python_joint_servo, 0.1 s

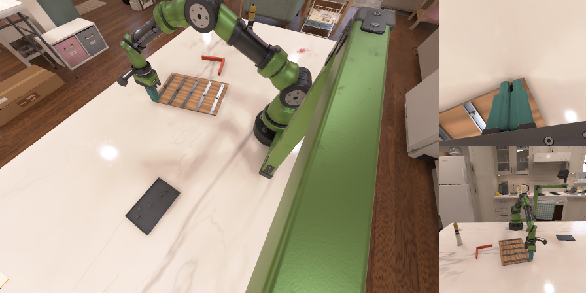R joints -15 53 -8 69 -10 69 79, 532 104 24, 0 2 -100, 100 -4 0, 5. Camera 12 442 530, 24 -44 -87, -88 -48 0
arm.servo_j([-0.266, 0.926, -0.145, 1.203, -0.171, 1.204, 1.376])
arm.gripper.move(0.005)

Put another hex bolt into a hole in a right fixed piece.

arm.servo_j([-0.315, 0.944, -0.235, 1.191, -0.097, 1.205, 1.688])
arm.gripper.move(0.002)
